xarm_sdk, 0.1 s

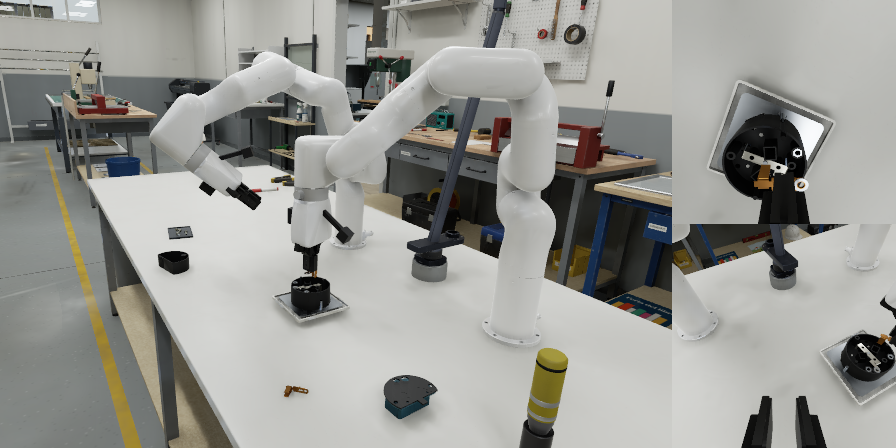R 459 -206 993, -71 30 -64, 44 89 -8, 18. L 412 28 897, 0 0 -100, 92 40 0, 0. Camera 909 894 1305, -52 -80 -30, -84 54 3
right.set_servo_cartesian([458.6, -206.0, 993.1, -173.2, -49.7, 148.3])
right.set_gripper_position(169)
left.set_servo_cartesian([411.6, 28.2, 896.5, 179.9, 0.2, 113.3])
left.set_gripper_position(0)

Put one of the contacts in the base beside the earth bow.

left.set_servo_cartesian([411.8, 30.5, 880.2, 180.1, 0.0, 114.4])
